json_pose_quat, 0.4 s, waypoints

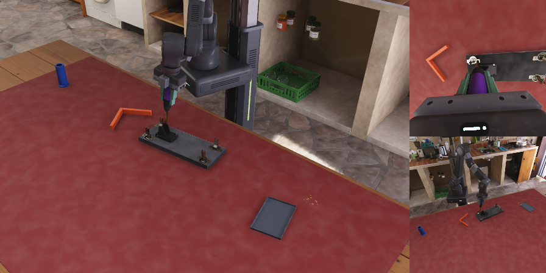R 386 325 155, 7 -14 -99, -45 88 -16, 30. Base. Camera 934 1577 971, -40 -71 -59, -87 49 0
{"arm": {"position": [0.386, 0.325, 0.155], "rotation": [0.015, -0.235, 0.969, -0.077], "gripper": 0.030}, "base": [0.000, 0.000, 0.000]}

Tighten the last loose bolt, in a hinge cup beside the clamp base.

{"arm": {"position": [0.395, 0.308, 0.155], "rotation": [-0.001, -0.237, 0.972, -0.007], "gripper": 0.000}, "base": [0.000, 0.000, -0.001]}
